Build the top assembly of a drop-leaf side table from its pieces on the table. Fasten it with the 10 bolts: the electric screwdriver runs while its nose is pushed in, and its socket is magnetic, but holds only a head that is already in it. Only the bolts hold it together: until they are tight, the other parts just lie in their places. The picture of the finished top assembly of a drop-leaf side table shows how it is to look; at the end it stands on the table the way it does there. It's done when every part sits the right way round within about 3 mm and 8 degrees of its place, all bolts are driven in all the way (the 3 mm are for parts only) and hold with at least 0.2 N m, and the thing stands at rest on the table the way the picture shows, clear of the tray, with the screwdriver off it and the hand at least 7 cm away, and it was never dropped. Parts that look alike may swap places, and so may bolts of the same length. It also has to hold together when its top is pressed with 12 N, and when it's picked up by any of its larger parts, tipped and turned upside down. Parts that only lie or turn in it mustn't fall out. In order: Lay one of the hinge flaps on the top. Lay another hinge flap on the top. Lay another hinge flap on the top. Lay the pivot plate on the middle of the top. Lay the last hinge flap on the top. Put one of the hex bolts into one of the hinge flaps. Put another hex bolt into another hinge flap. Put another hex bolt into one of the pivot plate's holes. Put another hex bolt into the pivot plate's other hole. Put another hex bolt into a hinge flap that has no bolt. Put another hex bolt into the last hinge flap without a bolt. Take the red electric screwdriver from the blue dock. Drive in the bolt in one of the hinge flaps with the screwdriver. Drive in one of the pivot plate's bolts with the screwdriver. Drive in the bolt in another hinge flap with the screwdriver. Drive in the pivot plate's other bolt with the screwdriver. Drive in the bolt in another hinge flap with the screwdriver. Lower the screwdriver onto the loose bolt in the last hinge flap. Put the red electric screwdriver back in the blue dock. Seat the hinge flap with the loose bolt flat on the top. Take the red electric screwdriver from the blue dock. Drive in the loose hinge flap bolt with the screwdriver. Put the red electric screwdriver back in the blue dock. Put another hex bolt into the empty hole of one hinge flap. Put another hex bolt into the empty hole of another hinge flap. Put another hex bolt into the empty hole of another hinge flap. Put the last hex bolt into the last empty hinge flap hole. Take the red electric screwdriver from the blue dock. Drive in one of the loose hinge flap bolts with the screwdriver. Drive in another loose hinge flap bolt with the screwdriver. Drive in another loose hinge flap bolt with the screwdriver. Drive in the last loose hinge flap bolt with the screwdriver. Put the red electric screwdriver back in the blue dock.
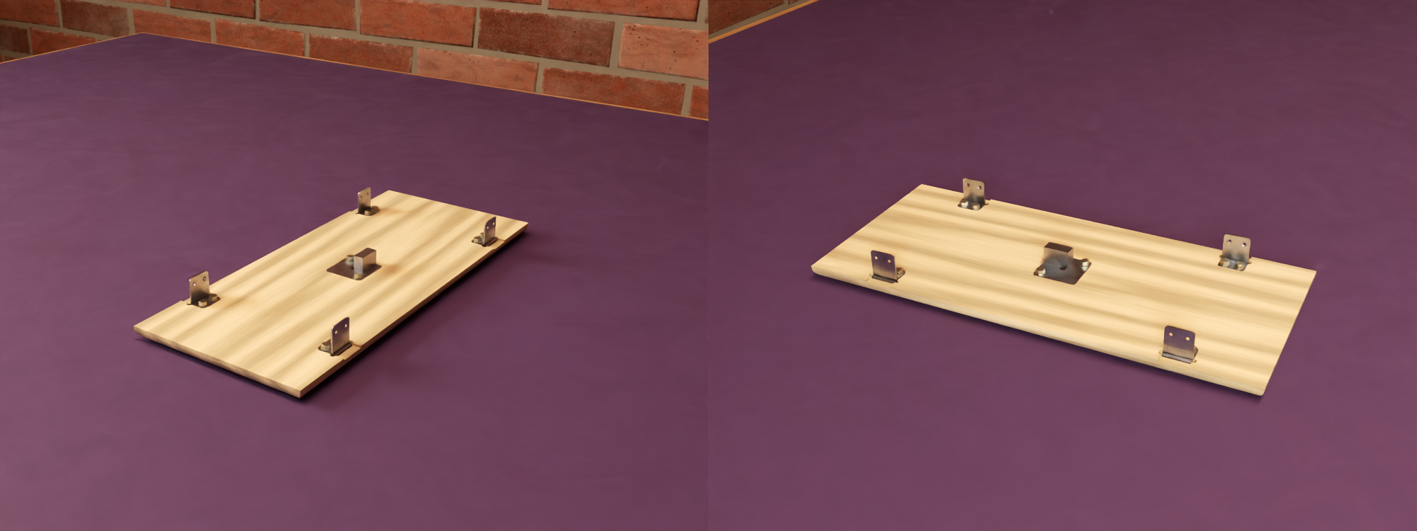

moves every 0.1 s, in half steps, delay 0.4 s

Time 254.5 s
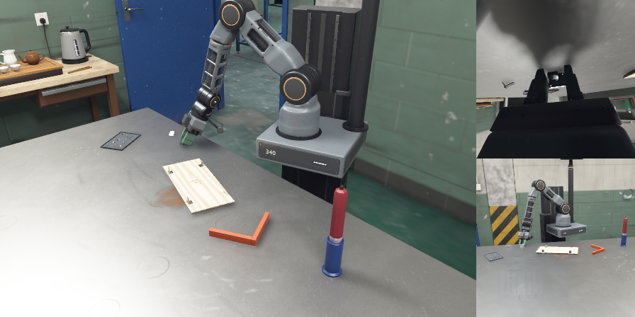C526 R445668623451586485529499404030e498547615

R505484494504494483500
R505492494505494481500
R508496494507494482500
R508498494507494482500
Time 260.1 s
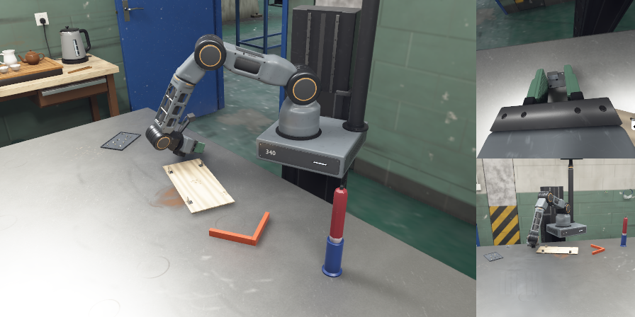C526 R460666609561550561571500429030e477571582

hold
hold
hold
R500500500500500500508
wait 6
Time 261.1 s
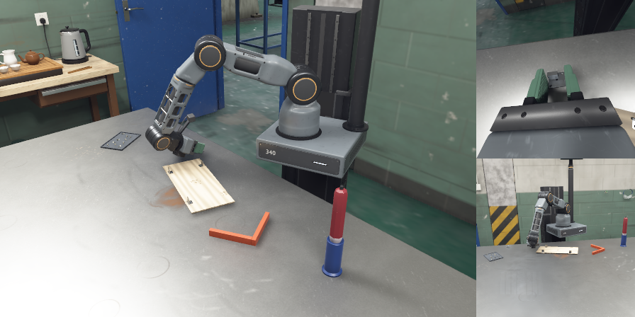C526 R460666609561550561571500429030e477571581

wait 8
R501492498
R501484498
R501480498495512506500
R501480498487528515500
R500484500482542522500
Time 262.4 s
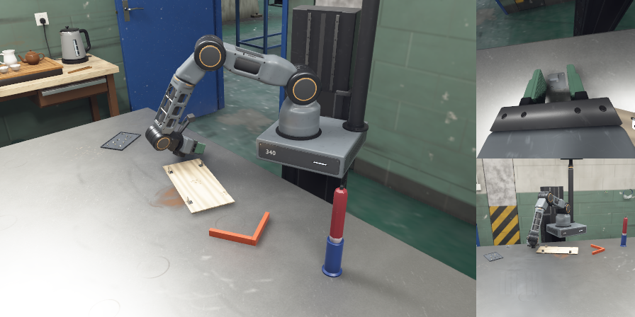C526 R460666609561550561571500429038e477571581

R500492500481550526500
R499496502485554531500
R499498502488554534500
R496496502489554535500
